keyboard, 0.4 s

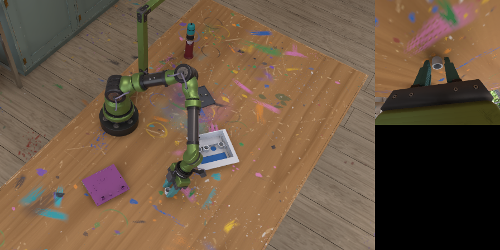R 25 1633 862, -37 92 -14, 34 0 -94, 35. Camera 1657, 5 81 59, 100 -6 0

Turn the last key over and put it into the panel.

> a3 r5 i7 e1 l18
